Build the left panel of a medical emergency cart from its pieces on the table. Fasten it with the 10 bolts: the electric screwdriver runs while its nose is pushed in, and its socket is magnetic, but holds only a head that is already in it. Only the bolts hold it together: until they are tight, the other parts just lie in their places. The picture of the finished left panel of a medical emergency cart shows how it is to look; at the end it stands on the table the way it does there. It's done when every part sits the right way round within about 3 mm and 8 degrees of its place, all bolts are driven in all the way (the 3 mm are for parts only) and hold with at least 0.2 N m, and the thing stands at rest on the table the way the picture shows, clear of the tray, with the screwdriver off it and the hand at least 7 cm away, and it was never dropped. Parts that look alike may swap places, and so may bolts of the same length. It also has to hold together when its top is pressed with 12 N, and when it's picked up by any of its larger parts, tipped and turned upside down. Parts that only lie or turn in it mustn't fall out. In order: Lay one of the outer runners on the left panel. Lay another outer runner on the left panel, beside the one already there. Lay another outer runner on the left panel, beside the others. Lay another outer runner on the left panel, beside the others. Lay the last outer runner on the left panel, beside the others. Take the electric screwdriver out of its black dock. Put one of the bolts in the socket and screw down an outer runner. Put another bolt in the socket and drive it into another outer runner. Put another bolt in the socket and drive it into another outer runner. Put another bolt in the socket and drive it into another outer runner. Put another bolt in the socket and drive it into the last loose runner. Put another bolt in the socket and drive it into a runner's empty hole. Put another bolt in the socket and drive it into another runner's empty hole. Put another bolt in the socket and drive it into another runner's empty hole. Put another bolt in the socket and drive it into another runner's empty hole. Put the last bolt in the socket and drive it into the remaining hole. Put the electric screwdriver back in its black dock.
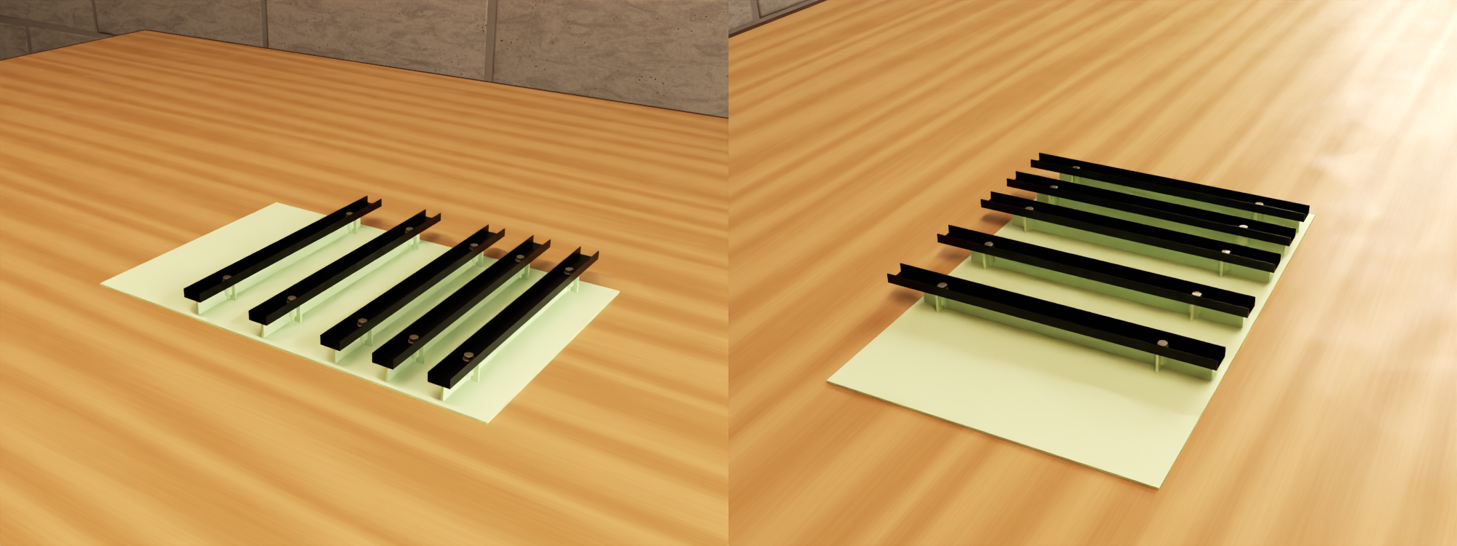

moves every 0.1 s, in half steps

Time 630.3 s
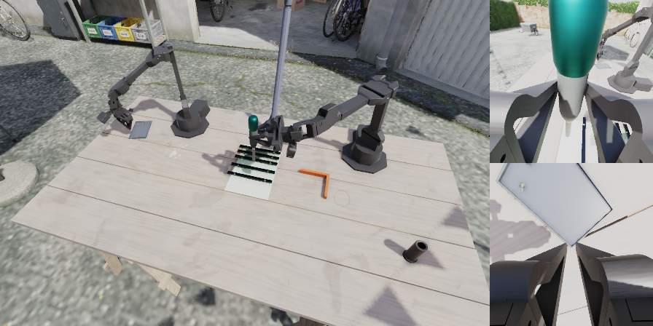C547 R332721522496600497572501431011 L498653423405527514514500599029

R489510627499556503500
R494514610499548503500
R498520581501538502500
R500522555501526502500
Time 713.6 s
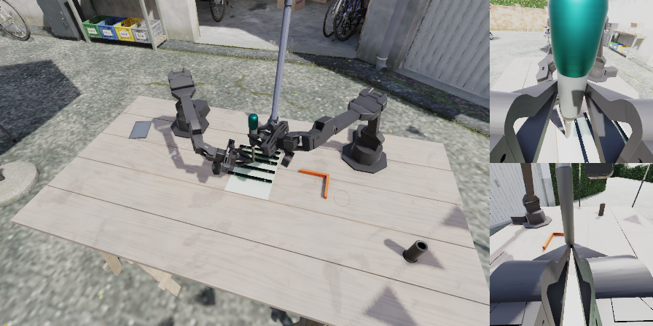C547 R501684421595528483483500402002 L498651424415526546547500588029

R498442507491524493500 L507462508496476508500
R498444507491522493500 L509462507498478507500
R500444506492522494500 L509462507498478507500
R500444506492524494500 L509462507498476507500
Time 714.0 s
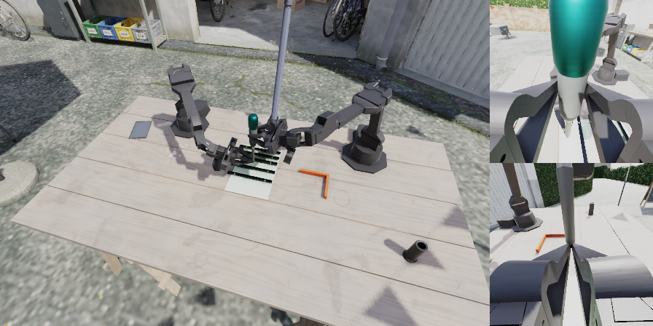C547 R501685421592528472470500404002 L498651424410526535536501593029

R500444506491524493500 L509462507498476507500
R501444508491524493500 L507462508498476507500
R501444508493524492500 L507464508498476507500
R501444508494524494500 L507464508498476507500
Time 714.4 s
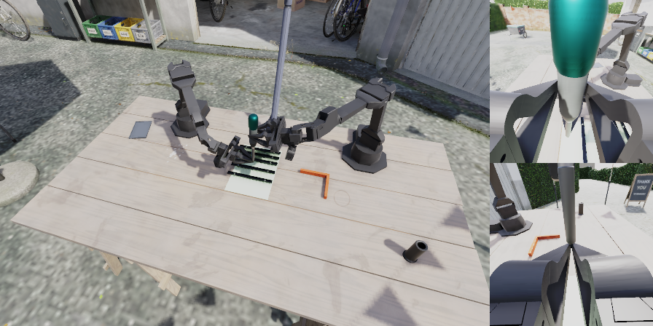C547 R500685421587528460458500409002 L498651423406526522523501597029

R501444508494522494500 L508464510498478507500
R501444508492518494500 L508464510498482507500
R499446504491512493500 L507466508498488507500
R501450497493506492500 L503472503498494505500
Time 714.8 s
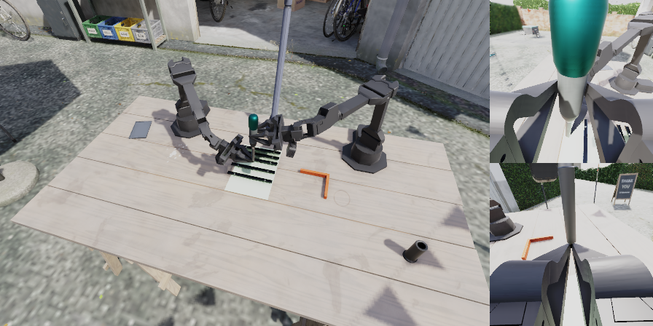C547 R500685421582529451449500414002 L498651422404525512512501599029

R500452494493500492500 L500476500498500505500
R502450493493496492500 L500476500498504505500
L501474502498506505500
R502452493 L503466503498504507500
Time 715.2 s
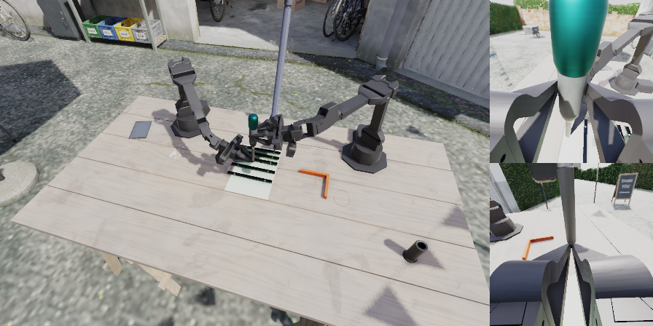C547 R500685421583529452449501414002 L498651423404525513513501599029

R501456496492498494500 L506462504
R501458496 L506462504
L506462504496500508500
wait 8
L505462502
R500458494494500494500 L503468501
R502458493 L501472497496500506500
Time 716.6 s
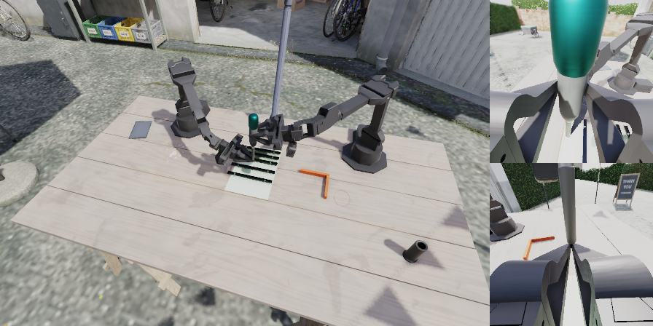C547 R500685422583529452450500413002 L498651423404525514514501599029

R501456491494496494500 L501476497498502505500
R501454491494492494500 L501476497498506505500
R503452490493488492500 L501478497498512505500
R503452490493484492500 L501478497498518505500
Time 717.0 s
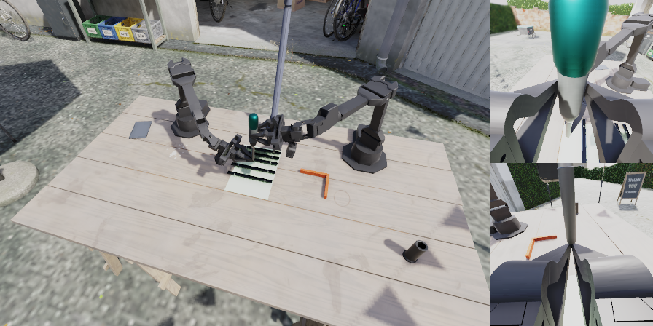C547 R500685422585529457454501411002 L498651423405525518518501598029

R503452490491480493500 L501478497498520505500
R503452490491478493500 L501478497495522504500
R503452490491478493500 L502478499495522504500
R503454490491478493500 L504478499495524504500
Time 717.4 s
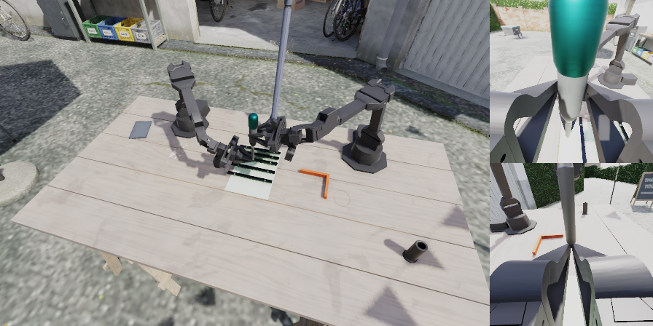C547 R500684422590529467465501406002 L498651424408525529530501595029

R503454490491478493500 L504478499497522503500
R503454490491478493500 L504478499498522505500
R504454492492478494500 L504478499498522505500
R504454492494478494500 L502480499498522505500
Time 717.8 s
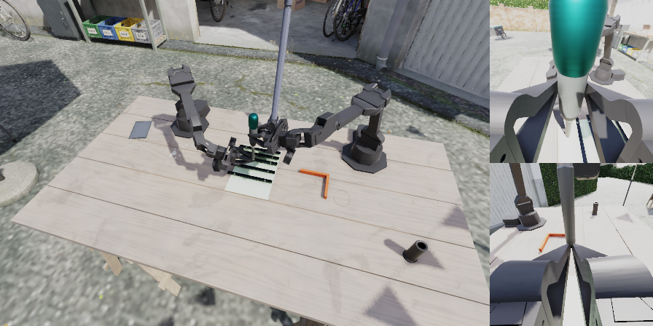C547 R501684421593528479478500403002 L498651424412525541542500591029

R502454493494478494500 L503480501498524505500
R502454493491476493500 L503480501498524505500
R502454493491476493500 L503478501498524505500
R502454493491476493500 L504478501497522503500
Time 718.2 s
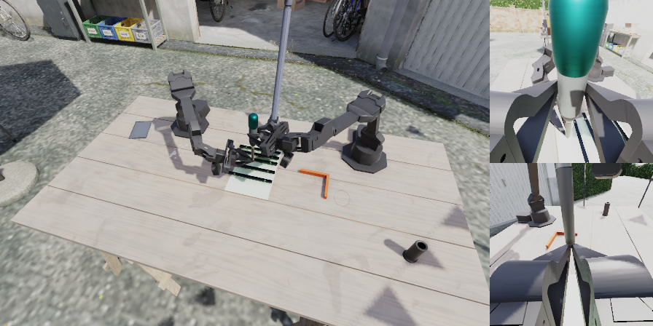C547 R501684421596528491491500400001 L498651424418525552554501584029

R504454494493478492500 L504478501497522503500
R502456495493478492500 L504478501497522503500
R502456495494478494500 L504480501498522505500
R503458497492478494500 L506478500498522505500
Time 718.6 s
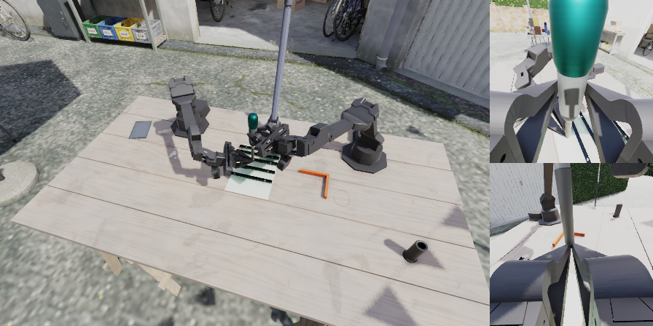C547 R501684421596527503503500400002 L498651425426525562564501577029

R503458497492480494500 L507478502498520505500
R502456499491484493500 L507478502498516505500
R503450501 L508470506
R505440507489498493500 L511462509496502508500
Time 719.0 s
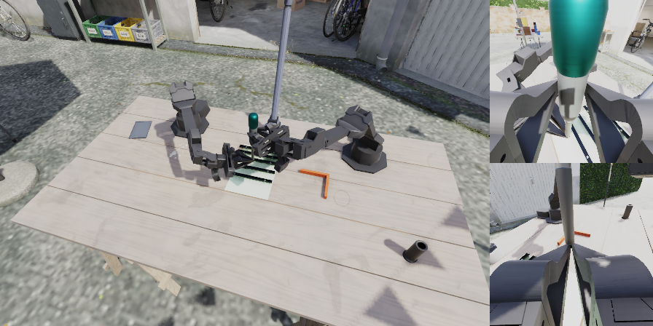C547 R502683422596527511512499401002 L499650426431525568570501571029

R504440505489502493500 L511462509496498508500
R504442505489504493500 L511462509496496508500
R501446504491504493500 L509460507496496508500
R501452502492504494500 L509456507
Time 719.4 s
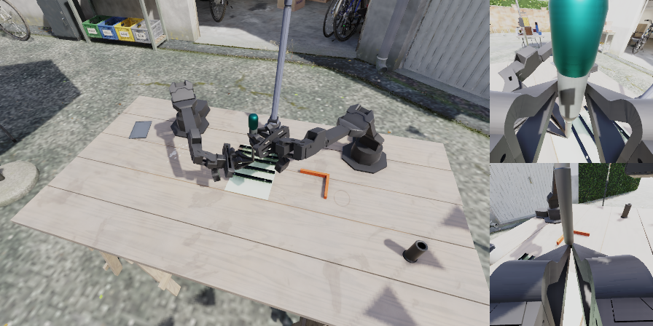C547 R502684421596528510510500401002 L498651425430525567569501572029

R498454501 L508456506
hold
L509454507497498510500
hold
hold
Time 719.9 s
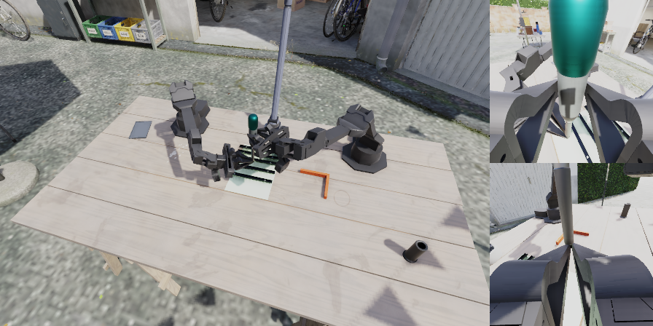C547 R502684421596528509509500400002 L498651425429525566569500573029

R499452503492500494500
hold
R499450503
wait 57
L511458507496500508500
R492448503 L508472504498500505500
R488446502 L504482501499500503500
R485444501 L504484499
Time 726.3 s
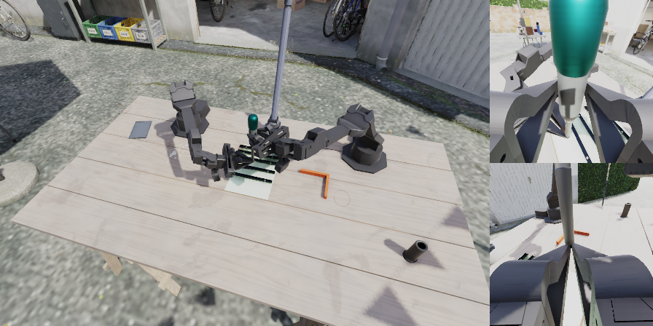C547 R502684422596528509510500400002 L498651425429525566568500573029

R487444500
R492442503 L504484499
R499444504 L504480501
R501450502494500494500 L507466508496500506500
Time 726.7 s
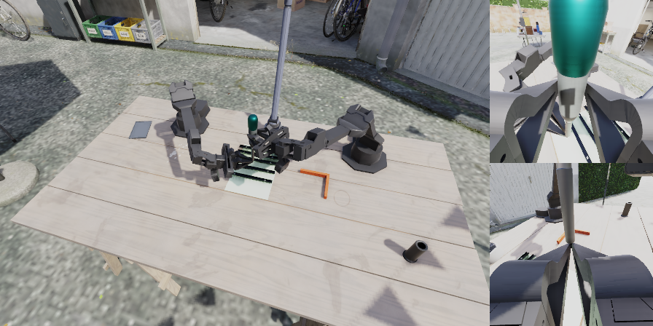C547 R501685422595528510510500401002 L498652425429525566569500573029

R502456499 L508454512494500508500
R500454500
R500452500492502494500 L508458510
L507458508497500510500
hold
R498452501
L508458510
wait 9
R498448501489500493500 L508460510496500508500
R496442499 L507462508
R495440498487502492500 L506470506498500505500
R493438498 L506478504499500504500
R496440499489502491500 L506474506
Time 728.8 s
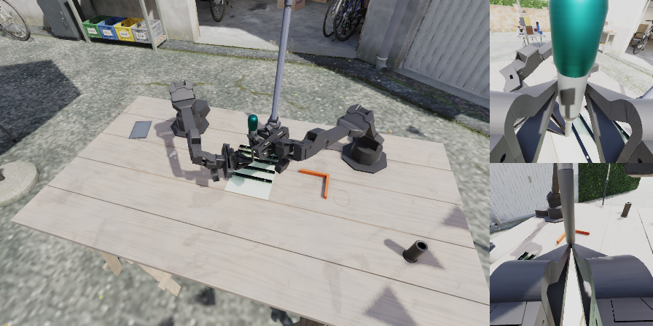C547 R501685421595528510510499401002 L498652425429525566568500573029

R499440503 L510462511496500508500
R499440504 L513460512494498508500
R501436504490506491500 L513458512494494508500
R501434504490512491500 L510456511494490508500
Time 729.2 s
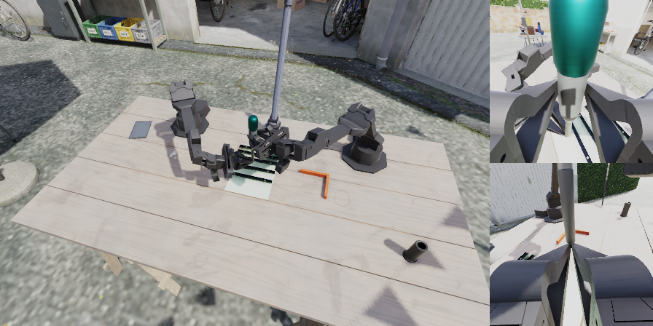C547 R501685421596528508509500400002 L498652425428525565567500574029

R499434504491518493500 L510456511494484506500
R499436504491522493500 L508458510494480506500
R500438506489524493500 L508460510494478506500
R500440506489524493500 L507462508496478508500
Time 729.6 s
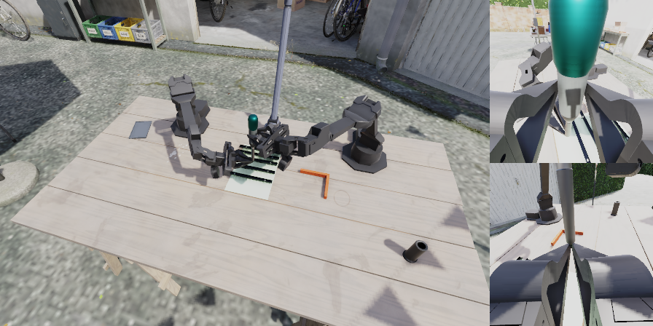C547 R501685421596528497497500400002 L498652424422525557559500581029

R500442506491524493500 L507462508496478508500
R500442506491524493500 L507460508496476508500
R500440506491524493500 L507460508496476508500
R500440506491524493500 L508460510496476508500
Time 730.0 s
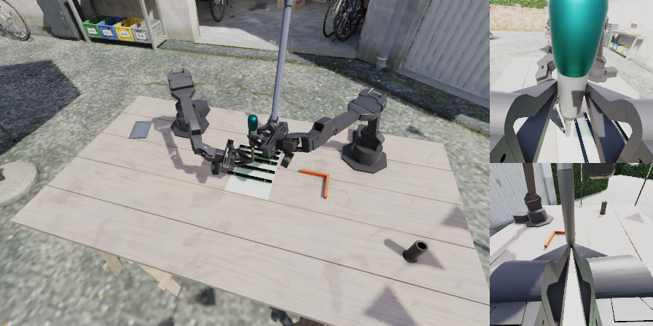C547 R500685421595529485484500401002 L498652424415525546547500588029

R500442506491524493500 L510460509496478508500
R500442506491524493500 L509462507496478508500
R500444506492524494500 L509460507498478507500
R500446506492522494500 L509460507498476507500
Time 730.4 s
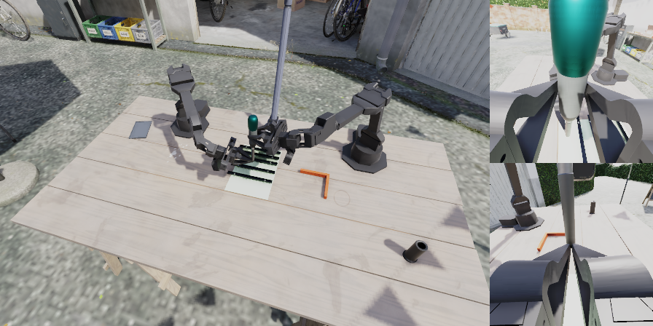C547 R500685421592529473471501404001 L498652423410525535536500593029

R500446506492522494500 L509460507498476507500
R500446506491522493500 L509460507498476507500
R499448504491524493500 L509460507498476507500
R500448506492524494500 L506460506498476507500
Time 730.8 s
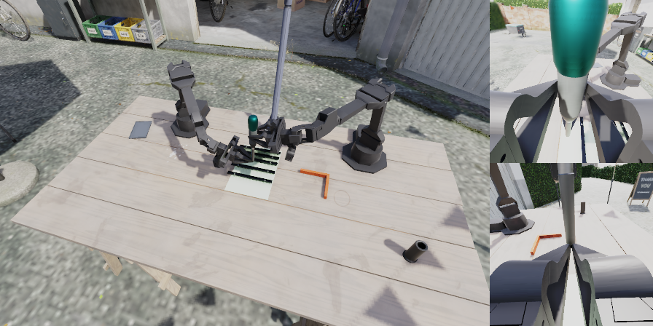C547 R500685421588529462460500408002 L498652423406525523523500597029

R498448507494524494500 L507462508498476507500
R499448509494520494500 L507462508498480507500
R501450508494516494500 L508460510496484508500
R501452502 L506464504
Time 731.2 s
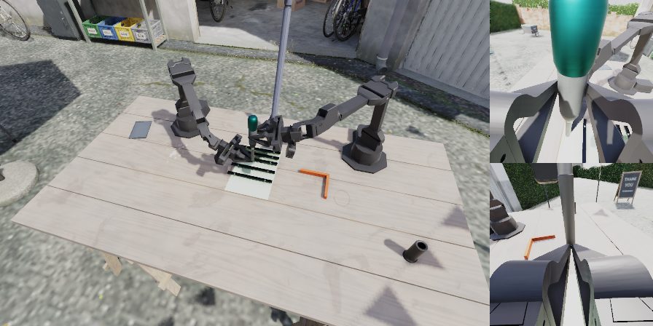C547 R499685422583530453450501413001 L498652423404525512513500599029

R501454496494504494500 L502470499496496506500
R501454496 L502472499498502505500
R502452495493496492500 L502472499498504505500
R501454497494496494500 L503466501498504507500
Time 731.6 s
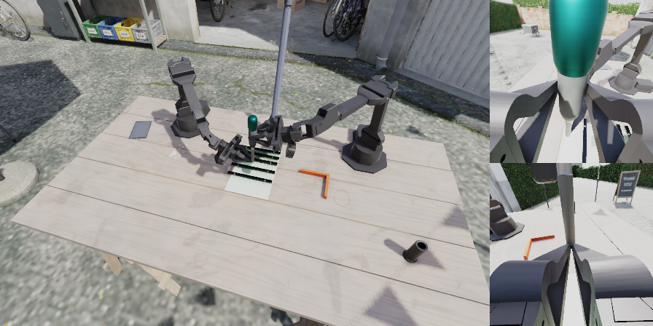C547 R499685422583530453450501413002 L498652423404526513514500599029

R501456497 L505458502
R501458497 L505456502497500510500
hold
hold
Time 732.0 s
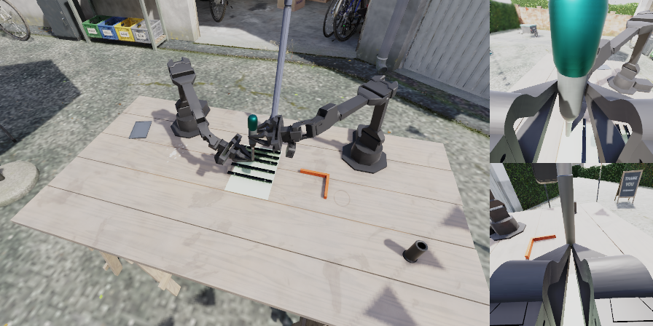C547 R499685422583530454451502413001 L498652423404526514514500599029

hold
hold
R501460496492500496500
hold
hold
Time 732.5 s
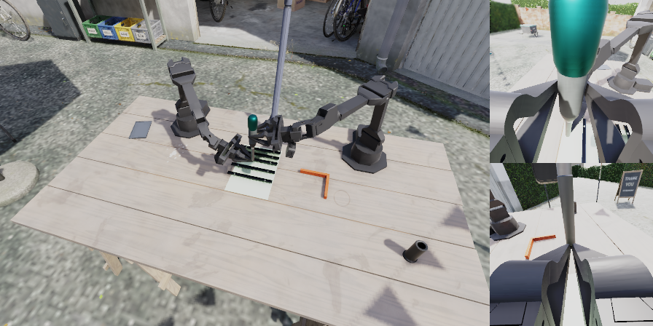C547 R499685422583530454451501413002 L498652423404526514514500599029

hold
hold
R501460496492500494515
R501460496492500494511
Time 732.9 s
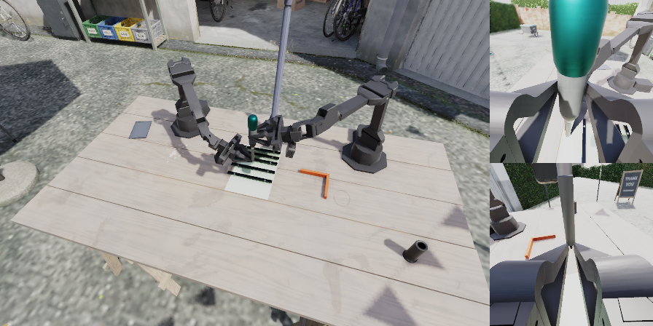C547 R499685422583530454451501413011 L498652423404526514514500599029

hold
hold
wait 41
R494462502 L507450502
R486460507 L508440506496500512500
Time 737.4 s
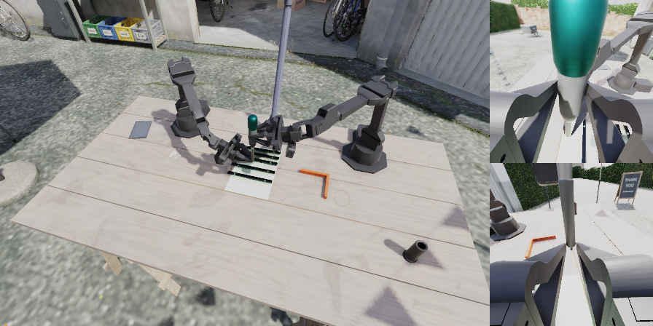C547 R499684422584530454451501413013 L498652423404526514514500599029

R476468515495498498500 L509436507494500513500
R464480525498498501500 L510434509
R467502539503492508500 L505448509495500510500
R477524555508488516497 L501468510498500507500
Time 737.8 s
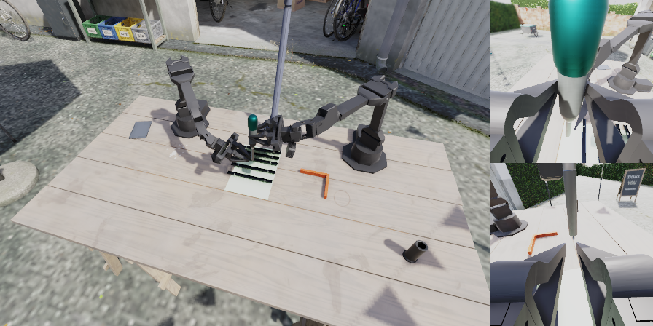C547 R496686425584532456453502412013 L498652423404526514514500599029

R486548564514482529506 L494482519498504505500
R493572566519478542500 L488492534499508504500
R491586567519478555500 L479508556499514504500
R482596563517478562500 L473522579499520504500
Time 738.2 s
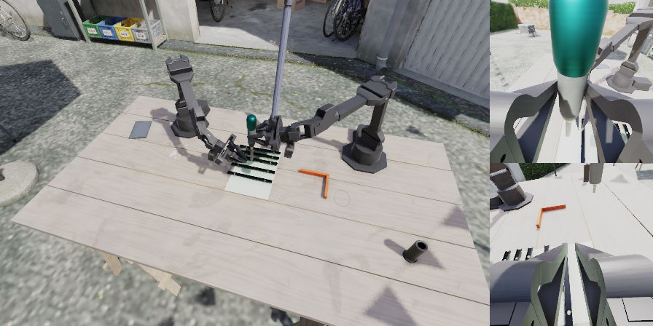C547 R493700435578554469460505408009 L496654426405526516517500599029

R470600553513482563500 L465530601499526504500
R459600540509488563500 L463536619501528504500
R458586525505492551500 L466538626501530504500
R469568515500494538500 L471538629501530504500
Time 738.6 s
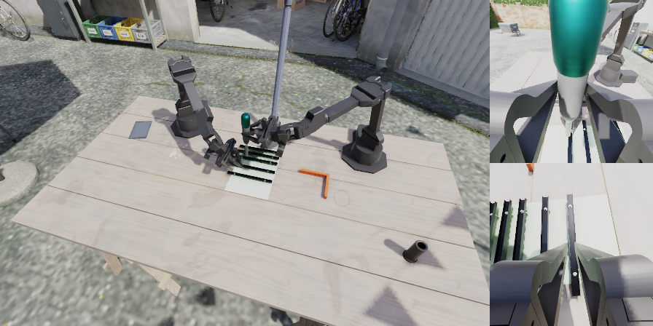C547 R488716442558579480466501406009 L491663442408527529531501595029

R481548507497496522500 L475540629502530506500
R491530503498496511500 L481540627502528506500
R498514501498498505500 L485542628502528506500
L490542629502526506500
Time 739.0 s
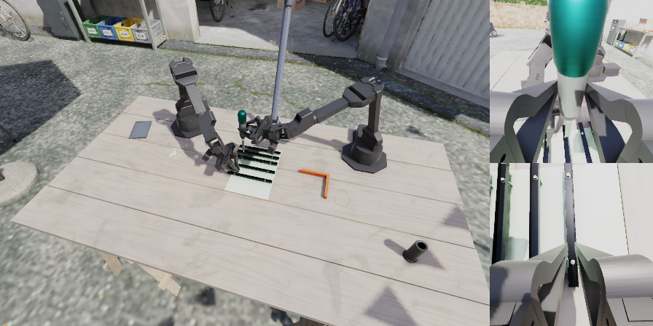C547 R485724443550585481468498405009 L487674461414527544546501589029

L495542620502524506500
R504496501 L499542608504522505500
L503536588504518505500
L503528563504514505500
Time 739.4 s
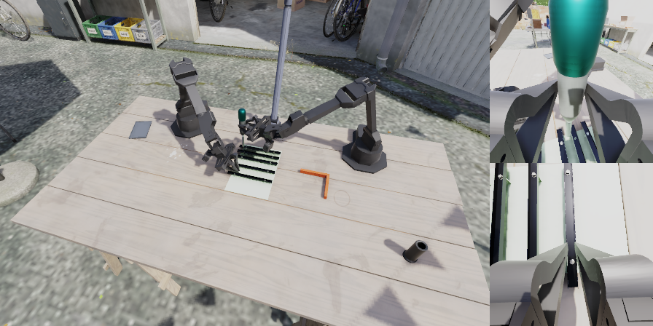C547 R484724443549585481468497405009 L487685479421527554557501582029

L501514540
L500502519
L499490509
hold
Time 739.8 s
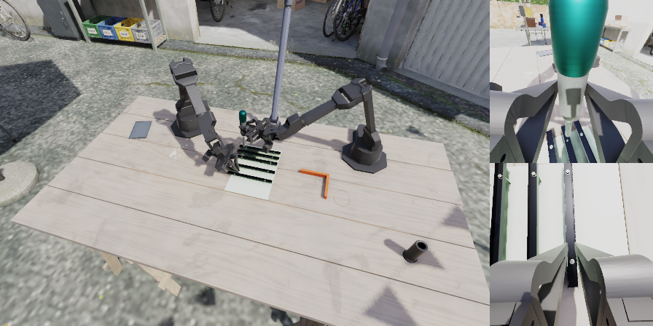C547 R484724443549585481468497405009 L488690483423527557559500580029

hold
hold
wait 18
R504496501 L499478503
R504502501 L498486501
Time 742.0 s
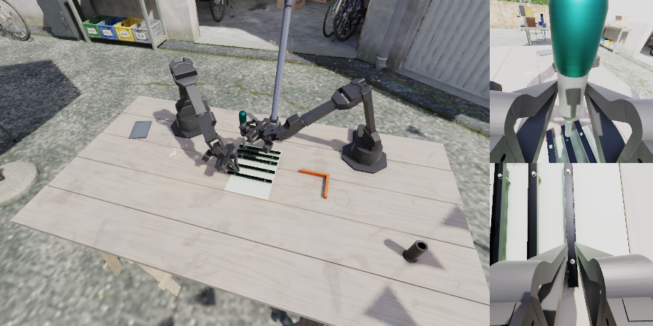C547 R484724443549585481468498405009 L488691483422527557559500580029

R504506501 L499494498
R504508501 L499500496
R503506503 L498502494
R502506506500498500500 L498502494
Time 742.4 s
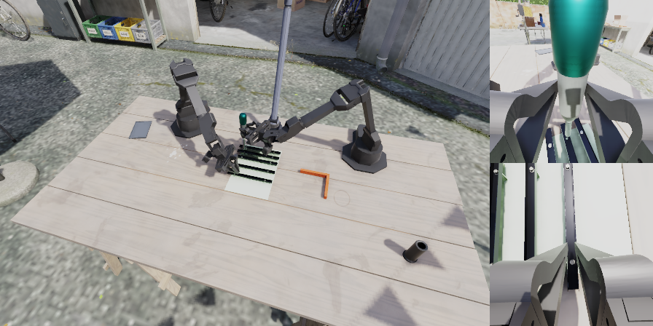C547 R484726443549585481468497405009 L488694484423527558560500580029

R503504508501498502500 L497498492501498504500
L496490495
L496484495
L494480496
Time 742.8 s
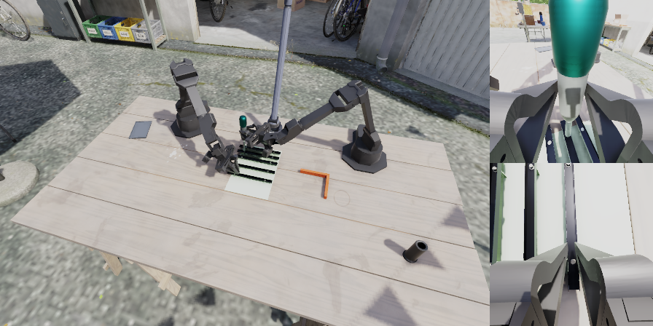C547 R484727444549585481468497405009 L488697483423528558560500580029

L494480496
hold
L494478496
L494480496
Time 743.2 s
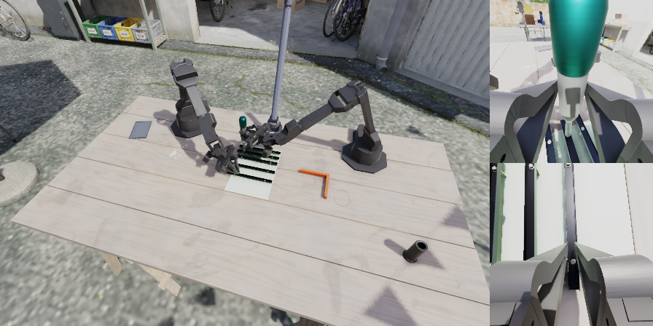C547 R484727444549585481468497405009 L488698483423528558560500580029

L494482496
L494482496
L495480498
hold
